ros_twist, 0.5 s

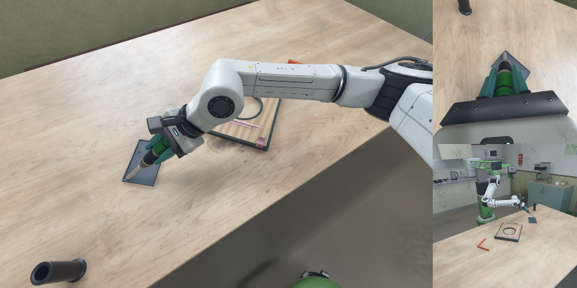R 764 168 138, 25 65 -71, 91 9 40, 31. Base. Head -31 59. Camera 500 160 548, 44 -27 -86, -52 -85 0

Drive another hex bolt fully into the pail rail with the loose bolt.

twist: {linear: {x: -0.019, y: -0.035, z: -0.069}, angular: {x: 0.41, y: -0.17, z: -0.01}}
gripper: {position: 0.000}
cmd_vel: {linear: {x: 0.000, y: 0.000}, angular: {z: 0.002}}
head: {pan: 0.00, tilt: 0.00}
